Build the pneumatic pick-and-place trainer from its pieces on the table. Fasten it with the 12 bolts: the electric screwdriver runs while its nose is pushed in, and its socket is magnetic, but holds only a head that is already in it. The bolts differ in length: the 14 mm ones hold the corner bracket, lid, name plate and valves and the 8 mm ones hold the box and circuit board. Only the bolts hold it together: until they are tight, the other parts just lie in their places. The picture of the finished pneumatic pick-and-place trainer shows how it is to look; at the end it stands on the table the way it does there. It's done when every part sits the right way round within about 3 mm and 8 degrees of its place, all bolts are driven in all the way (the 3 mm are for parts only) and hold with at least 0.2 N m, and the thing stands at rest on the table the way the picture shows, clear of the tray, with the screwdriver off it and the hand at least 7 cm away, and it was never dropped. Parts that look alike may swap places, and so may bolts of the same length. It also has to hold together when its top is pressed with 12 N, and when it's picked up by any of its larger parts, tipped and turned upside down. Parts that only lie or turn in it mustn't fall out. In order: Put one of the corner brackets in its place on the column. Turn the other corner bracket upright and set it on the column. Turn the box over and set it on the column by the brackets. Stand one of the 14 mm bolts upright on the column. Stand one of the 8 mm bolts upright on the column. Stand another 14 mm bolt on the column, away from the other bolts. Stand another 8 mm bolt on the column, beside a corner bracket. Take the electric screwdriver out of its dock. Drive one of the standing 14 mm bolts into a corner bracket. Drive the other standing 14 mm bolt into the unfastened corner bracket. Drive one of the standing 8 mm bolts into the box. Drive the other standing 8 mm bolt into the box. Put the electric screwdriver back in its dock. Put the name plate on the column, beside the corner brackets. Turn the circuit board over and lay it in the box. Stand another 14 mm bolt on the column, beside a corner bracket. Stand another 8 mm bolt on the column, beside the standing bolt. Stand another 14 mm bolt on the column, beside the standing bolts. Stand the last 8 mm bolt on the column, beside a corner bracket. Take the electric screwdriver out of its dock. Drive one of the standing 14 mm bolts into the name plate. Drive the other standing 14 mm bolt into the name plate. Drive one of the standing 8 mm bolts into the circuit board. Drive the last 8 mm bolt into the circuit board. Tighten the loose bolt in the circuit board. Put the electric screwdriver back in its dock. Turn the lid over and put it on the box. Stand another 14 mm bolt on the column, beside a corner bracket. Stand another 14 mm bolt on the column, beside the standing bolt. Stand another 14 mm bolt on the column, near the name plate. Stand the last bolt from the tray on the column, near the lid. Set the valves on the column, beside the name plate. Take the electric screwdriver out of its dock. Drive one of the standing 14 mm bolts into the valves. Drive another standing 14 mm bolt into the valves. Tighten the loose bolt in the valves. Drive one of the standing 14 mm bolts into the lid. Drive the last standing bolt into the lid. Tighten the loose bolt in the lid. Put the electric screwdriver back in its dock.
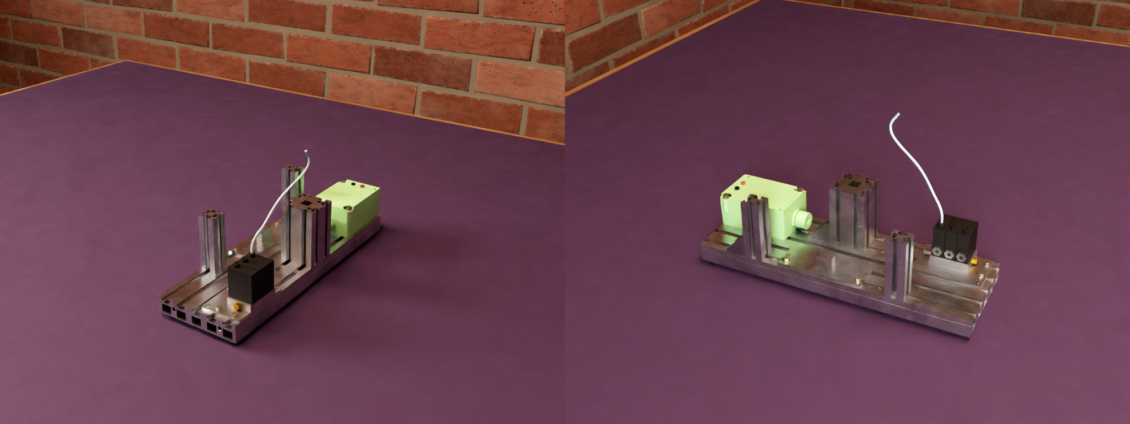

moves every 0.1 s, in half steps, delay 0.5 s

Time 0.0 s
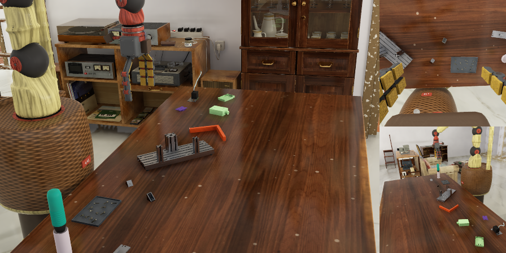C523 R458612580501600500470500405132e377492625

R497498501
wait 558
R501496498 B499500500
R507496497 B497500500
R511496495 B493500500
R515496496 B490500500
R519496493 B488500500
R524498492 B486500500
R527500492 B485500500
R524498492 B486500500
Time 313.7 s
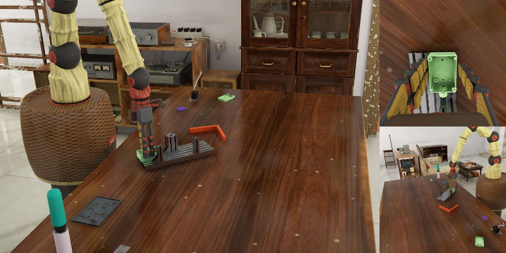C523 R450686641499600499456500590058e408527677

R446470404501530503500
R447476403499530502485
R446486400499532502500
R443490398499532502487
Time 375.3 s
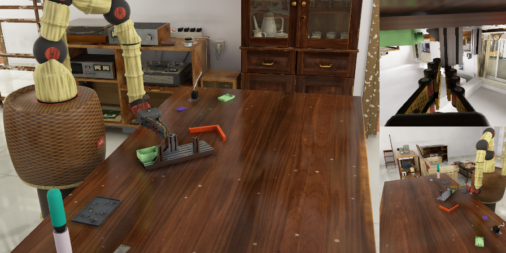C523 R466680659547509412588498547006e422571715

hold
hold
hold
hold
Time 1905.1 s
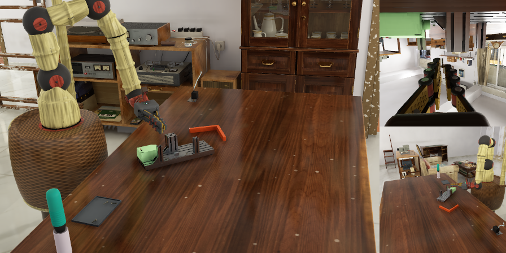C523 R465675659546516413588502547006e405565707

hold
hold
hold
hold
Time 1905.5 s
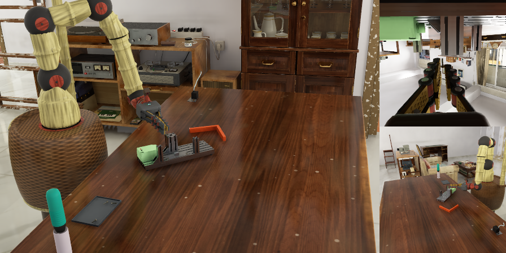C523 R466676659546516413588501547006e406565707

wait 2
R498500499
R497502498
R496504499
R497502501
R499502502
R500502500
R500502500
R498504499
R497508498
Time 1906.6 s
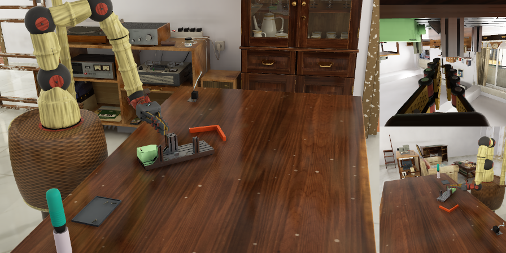C523 R466677659546516413588501547006e406566708

R497510498
R497506498
R498504499
R498502499
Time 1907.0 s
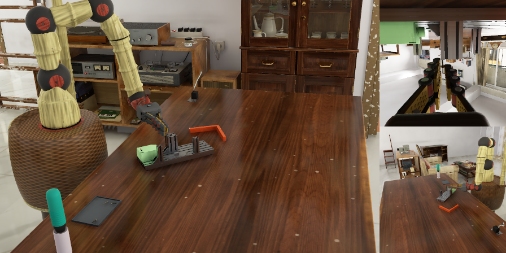C523 R466678660546516413588501547006e407567708

R498502499
R498496499
hold
hold
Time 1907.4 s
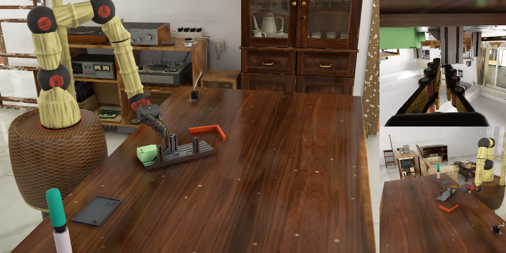C523 R466680659546516413588501547006e408569709

hold
hold
hold
hold
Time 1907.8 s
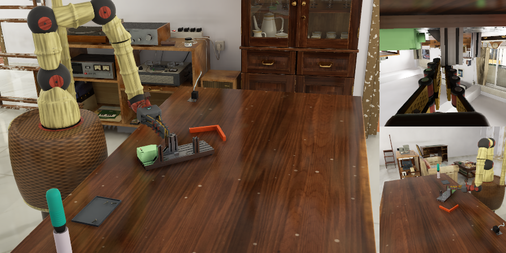C523 R466680659546516413588501547006e408569709

hold
hold
R498498499
R500498500
R499496502
R498496503
R498496503500500500500
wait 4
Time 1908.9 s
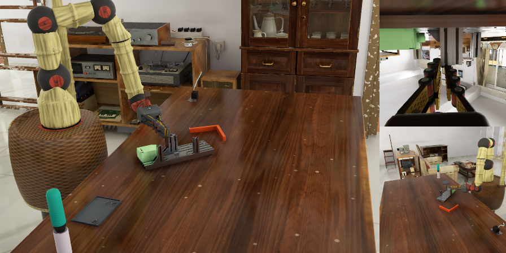C523 R466680660546516413588501547007e408569709

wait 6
R500496500500500500515
R500496500500500500506
hold
hold
R497498498
hold
hold
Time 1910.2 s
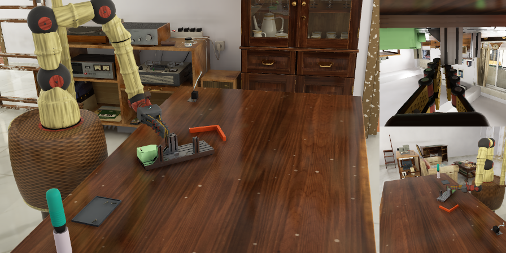C523 R466680660546516413588502547008e409569709

hold
hold
hold
hold
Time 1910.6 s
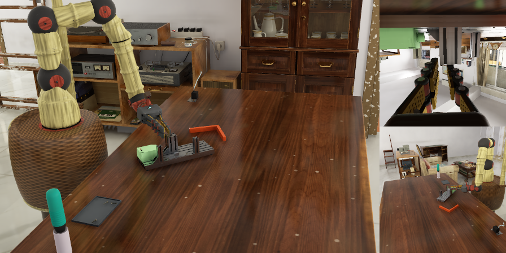C523 R466680660546516413588502547012e409569709

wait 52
R496494499
R489484502
R487474498502500497500
R499468483512502486500
R517470463522506474500
R527476456534510463500
R524482456543514454500
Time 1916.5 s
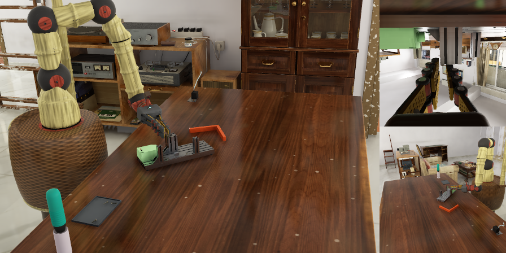C523 R465678661546516413588502547013e408568709

R519484457549516448500
R511486454550518447503
R508488452549520448500
R504492450548522450500
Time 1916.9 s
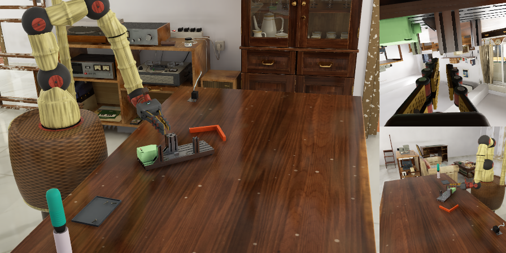C523 R469674654546523414588476540013e403562703

R504492450546524452500
R499492451546526452497
R498492453546528452500
R496494452547530454500
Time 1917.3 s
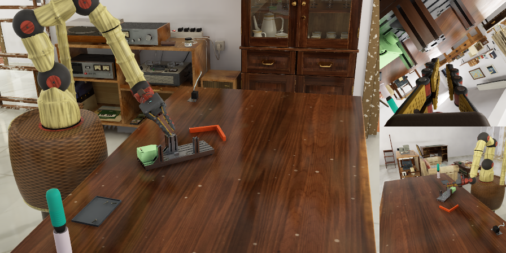C523 R472672645545535418575435513013e394556694

R493496452547534454506
R490498453546536456500
R488498453543536457500
R489494452543538457500
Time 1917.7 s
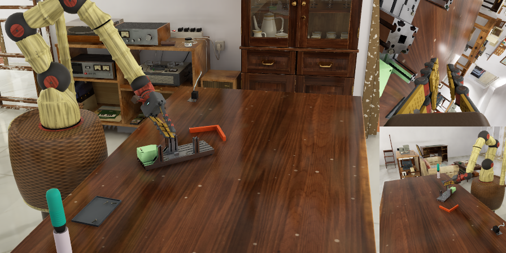C523 R473672636544546423547415476015e384554688

R488494453545540458500
R488494456544542459500
R487498455543544461500
R486500452541544463500
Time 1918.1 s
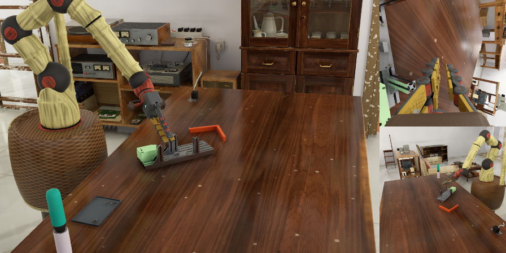C523 R473672628541556428514418445012e376553685

R484502451542546465500
R484504451541548467500
R482504452539550466500
R478506454538552468500
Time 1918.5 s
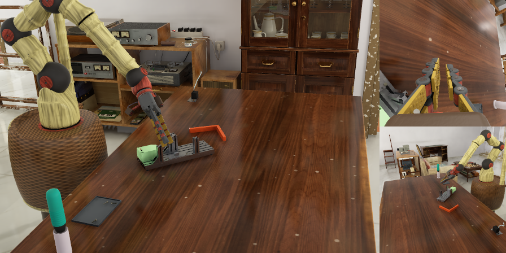C523 R471671617538567436467445423012e372553683

R477504456539554470500
R477506456538554472500
R477508456537556474500
R474508456535558475500
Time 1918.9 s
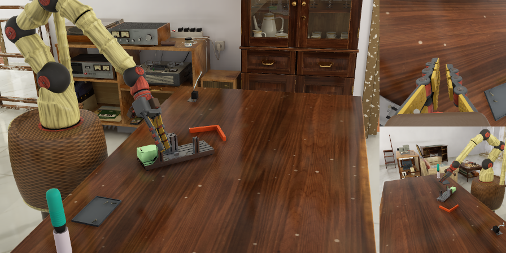C523 R468672607535575444432479430012e373551680

R474506459535558475500
R473506461534560477500
R470510461535560480500
R468512462534562482500
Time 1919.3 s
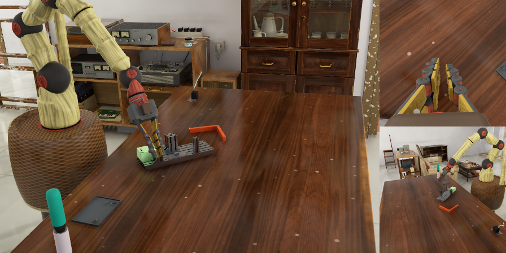C523 R464673597530583453408511461012e378546674

R467514464532562485500
R467510466530564487500
R467510466530564487500
R466510468529564488500
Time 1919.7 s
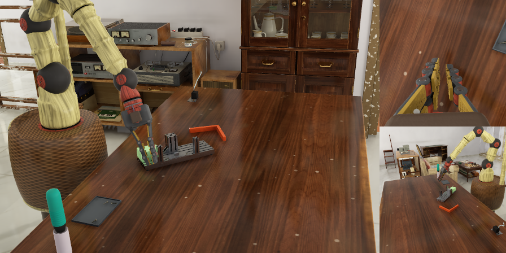C523 R459675588525589463405530507012e383541665

R466512468527566492500
R464514471528566494500
R462516475527566496500
R461514476526566498500
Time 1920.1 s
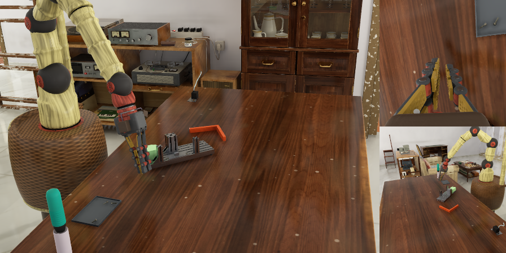C523 R452678580520594474423531555012e386542657

R457518479524564499500
R451520480519556500500
R439528484512534501500
R433534489
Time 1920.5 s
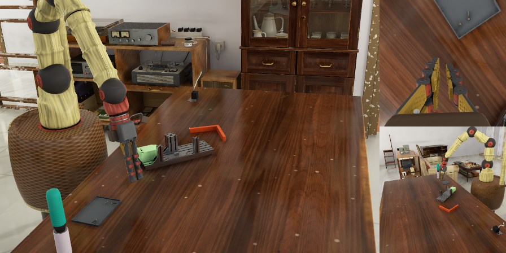C523 R444682574514598485459519589012e387544649

R452536497500502500500
R482532502
R498526503
R501520503
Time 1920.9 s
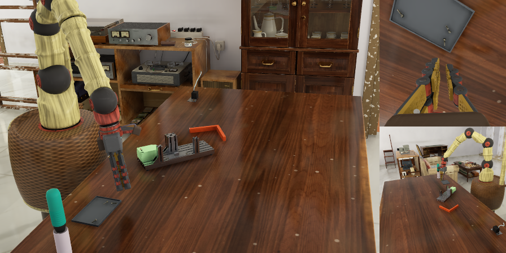C523 R435687570510599494489508599012e386547641

hold
hold
hold
R498496503
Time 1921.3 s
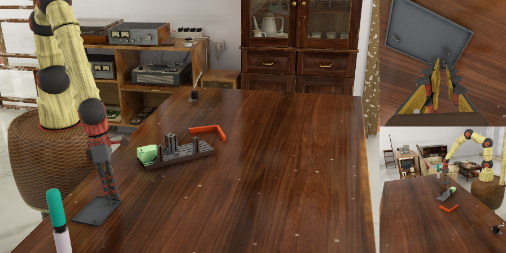C523 R429694569510599494490507599012e386550638

hold
hold
hold
hold
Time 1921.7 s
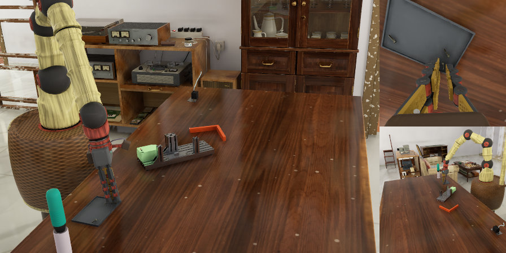C523 R429696569510599494490508599012e386550637

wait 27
R499502502
R502510501
R502510501
R502504501
hold
hold
hold
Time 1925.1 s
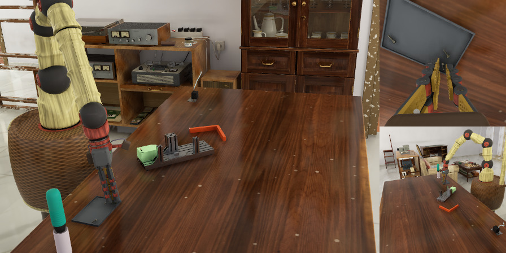C523 R429697569510599494490507599012e386551636

hold
hold
hold
hold
hold
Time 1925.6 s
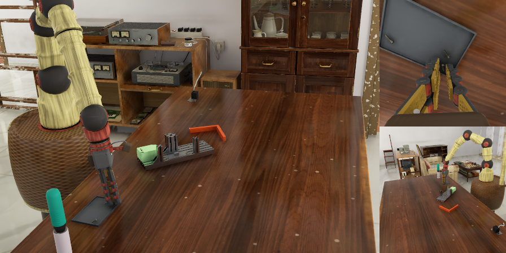C523 R429698569510599494490508599012e387552636

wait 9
R499498502
R497500501
R497502501
R499502502
R499502504
R499496502
hold
R499496502
hold
hold
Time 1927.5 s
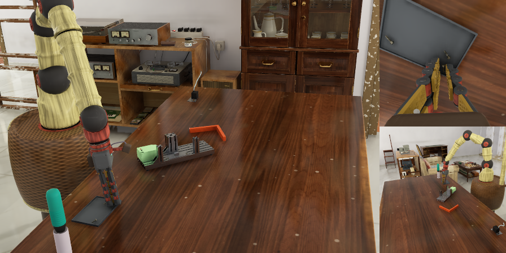C523 R429698569510599493490508599012e387552636

hold
hold
hold
hold
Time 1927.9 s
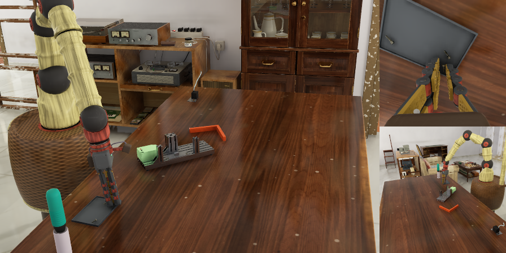C523 R429698569510599494490507599012e387552636

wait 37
R499498502500500500496
hold
hold
hold
hold
R499496504497500501497
hold
R501496503500500500500
R499496502
hold
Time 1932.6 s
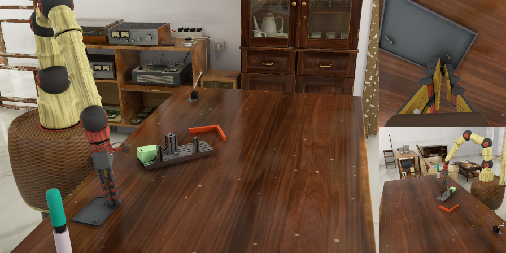C523 R429698569510599494490507599007e387552635

hold
R499496502
hold
hold
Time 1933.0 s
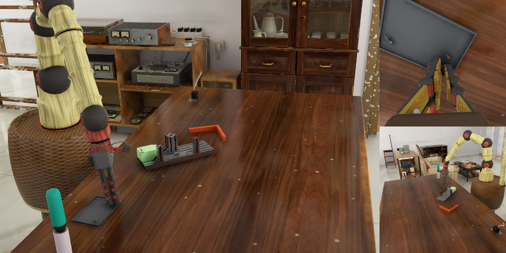C523 R429698569510599493490508599006e387552636

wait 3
R497496498502500501500
R493496496504500501500
R490496493
R490496493
R492494494
R492496497
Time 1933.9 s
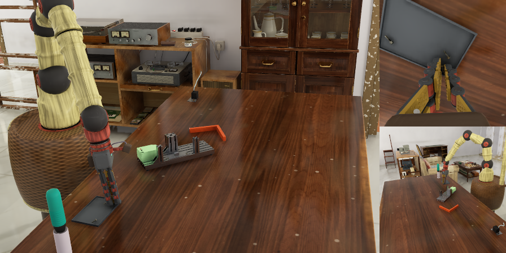C523 R429698569510599493490508599006e387552635

R493496496499500502500
R492496494498500503500
R494496494
R493498496
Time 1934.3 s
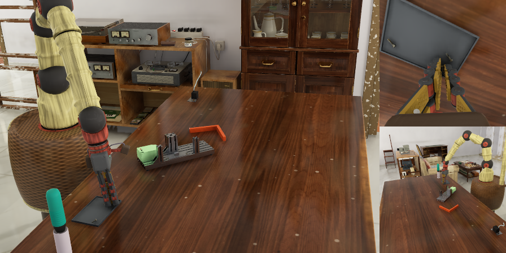C523 R427698567510599495490506599006e386552634

R493498496
R493496496501500503500
R493496496
R493496496
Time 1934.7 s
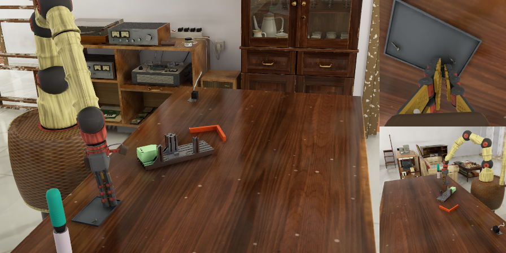C523 R426698566508600495490506599006e386552634

R491498496503500499500
R492496494504500501500
R493498493
R494496494
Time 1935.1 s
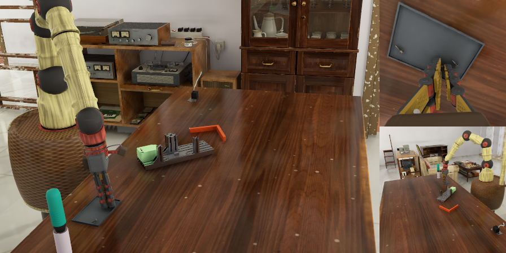C523 R425698564507600495490506599006e386553633

R493496496
R493496496
hold
hold
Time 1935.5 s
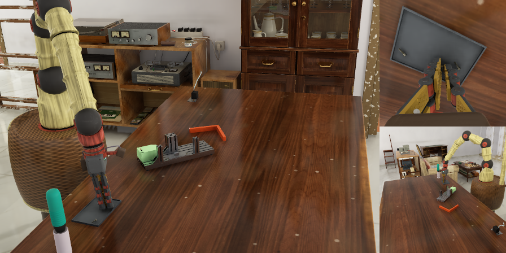C523 R424698563507600497490504599006e386554631

hold
hold
hold
hold
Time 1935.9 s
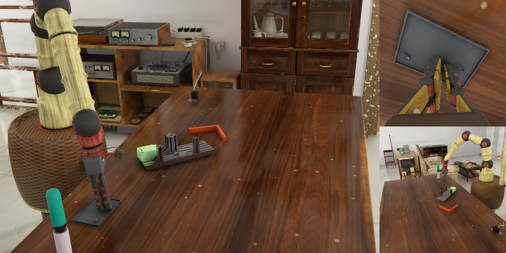C523 R423698562507600497490504599006e385554630

R498496503500500500505
R498496503500500500504
hold
hold
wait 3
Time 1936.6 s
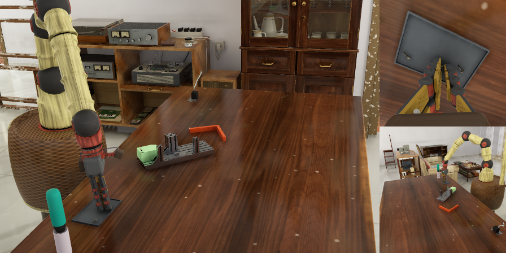C523 R423698562507600497490503599008e385554630

hold
hold
hold
hold
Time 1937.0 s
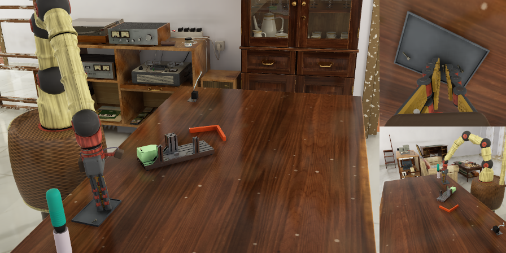C523 R423698562507600497489503599010e385554630

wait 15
R499494502500498500500
R499484502500492500500
R500476500497480501500
R499478502496460502500
R498488503496442502500
R498492503496432502500
R497494501495430504500
R497492501495432504500
R496492502498432503500
